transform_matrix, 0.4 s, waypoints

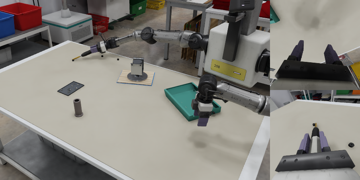R 279 -1004 78, 77 -59 -24, -61 -79 0, 28. L 550 109 166, 3 -3 -100, 71 71 0, 64. Base. Camera 1416 537 899, -61 -58 -53, -69 72 -1
right matrix: 0.190 -0.608 0.771 0.279 -0.143 -0.794 -0.591 -1.004 0.971 0.002 -0.238 0.078; gripper: 0.028
left matrix: -0.708 0.706 0.031 0.550 0.705 0.709 -0.034 0.109 -0.046 -0.003 -0.999 0.166; gripper: 0.064
base: 0.000 0.000 0.000

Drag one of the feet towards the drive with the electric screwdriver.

right matrix: 0.230 -0.185 0.955 0.322 -0.044 -0.983 -0.180 -0.921 0.972 0.000 -0.234 0.078; gripper: 0.000
left matrix: -0.708 0.706 0.031 0.551 0.705 0.709 -0.035 0.109 -0.047 -0.003 -0.999 0.166
